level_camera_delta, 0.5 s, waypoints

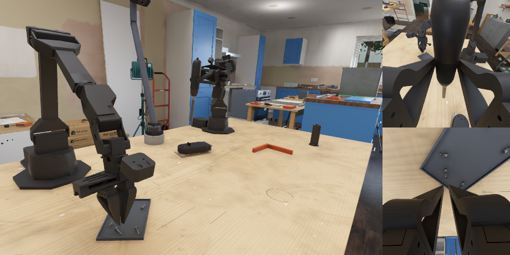R -133 295 402, 15 98 -14, 65 0 76, 8. L 17 18 809, -69 30 -66, -71 -7 70, 32. Camera 337, 1 23 97, 100 -4 0

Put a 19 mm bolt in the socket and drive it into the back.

R500500500500500500501 L421512522502514501490
